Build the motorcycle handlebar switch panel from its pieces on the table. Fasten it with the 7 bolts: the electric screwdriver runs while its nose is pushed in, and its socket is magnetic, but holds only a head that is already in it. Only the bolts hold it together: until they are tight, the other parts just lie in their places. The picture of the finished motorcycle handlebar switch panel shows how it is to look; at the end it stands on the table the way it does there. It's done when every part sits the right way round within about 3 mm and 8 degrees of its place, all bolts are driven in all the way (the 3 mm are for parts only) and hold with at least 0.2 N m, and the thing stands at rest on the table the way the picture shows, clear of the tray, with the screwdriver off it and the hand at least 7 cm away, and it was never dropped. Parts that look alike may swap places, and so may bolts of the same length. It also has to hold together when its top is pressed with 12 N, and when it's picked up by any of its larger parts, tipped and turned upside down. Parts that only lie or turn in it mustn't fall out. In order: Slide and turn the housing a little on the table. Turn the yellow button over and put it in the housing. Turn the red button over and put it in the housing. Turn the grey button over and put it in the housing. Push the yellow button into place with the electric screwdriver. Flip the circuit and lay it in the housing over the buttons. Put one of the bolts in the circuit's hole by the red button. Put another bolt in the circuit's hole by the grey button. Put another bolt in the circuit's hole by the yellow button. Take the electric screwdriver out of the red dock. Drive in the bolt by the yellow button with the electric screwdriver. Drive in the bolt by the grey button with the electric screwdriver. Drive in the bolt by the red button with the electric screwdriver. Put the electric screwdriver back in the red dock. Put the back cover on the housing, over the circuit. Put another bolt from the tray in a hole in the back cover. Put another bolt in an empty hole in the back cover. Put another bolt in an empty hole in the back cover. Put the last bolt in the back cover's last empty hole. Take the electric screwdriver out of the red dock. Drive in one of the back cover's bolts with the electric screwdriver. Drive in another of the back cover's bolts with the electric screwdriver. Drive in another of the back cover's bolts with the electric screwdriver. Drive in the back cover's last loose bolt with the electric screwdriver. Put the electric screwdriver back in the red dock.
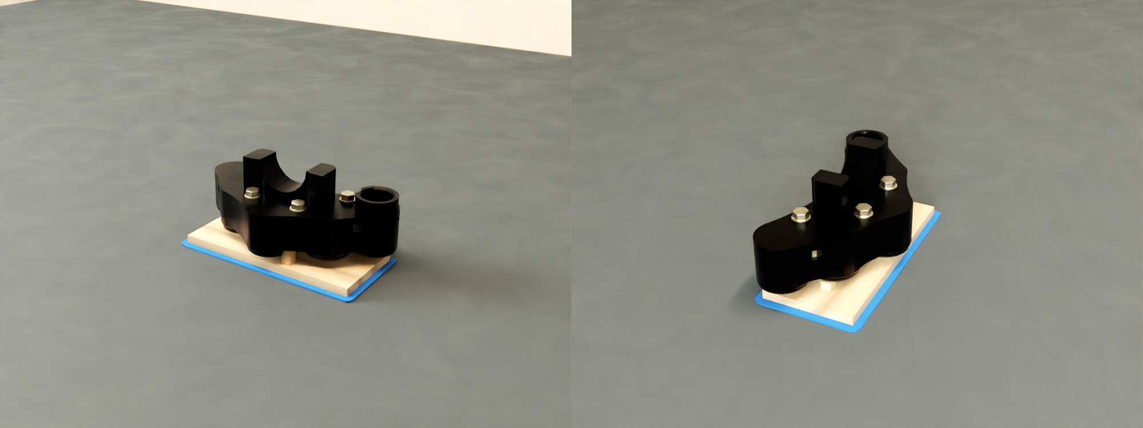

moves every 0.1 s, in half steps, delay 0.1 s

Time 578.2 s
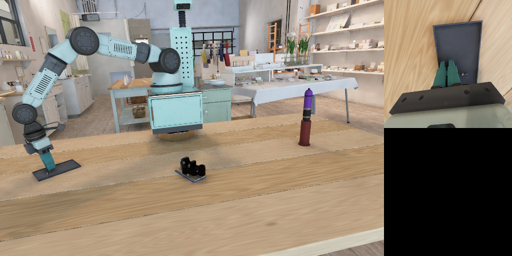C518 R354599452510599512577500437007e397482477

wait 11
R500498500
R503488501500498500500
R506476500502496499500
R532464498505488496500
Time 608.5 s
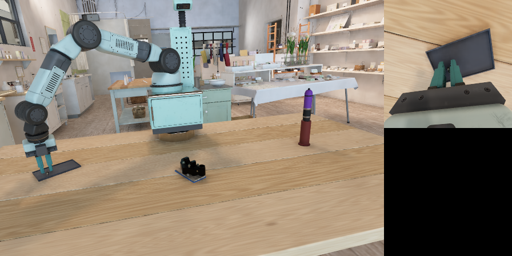C518 R355598444489598514581500559016e399479475

hold
R500502500
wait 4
R499500498500500500494
hold
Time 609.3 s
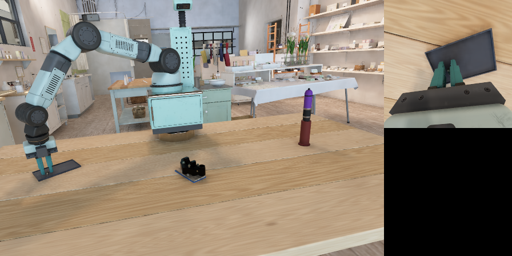C518 R355599444489598514581500559016e399480475

R500500500500500500494
R500500500500500500497
hold
R500500500500500500497
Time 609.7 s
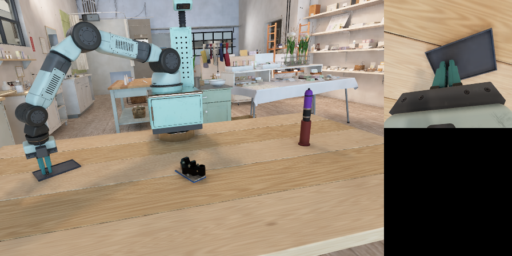C518 R355599444489598514581500559010e399480475

R500500500500500500497
R500500500500500500497
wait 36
R500496500
R500484500
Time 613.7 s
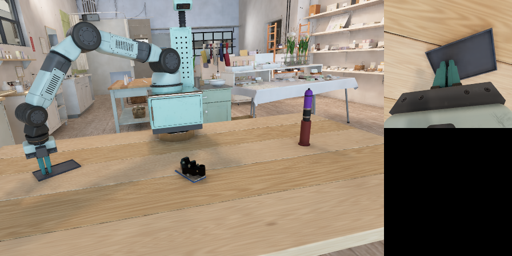C518 R355598444489598514581500559008e399480475

R503470501501498502500
R520456502509494507500
R546448501519488514500
R574452500527482523500
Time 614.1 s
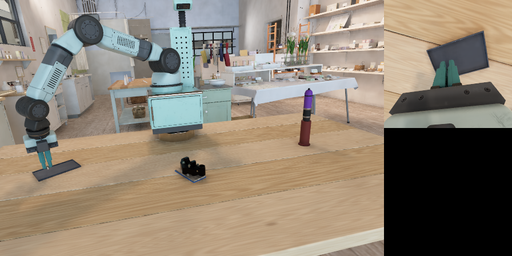C518 R359590444484597520578501562008e406472472

R591458501535478531500
R598464502537476537500
R596466501538474539500
R594468498534474540500
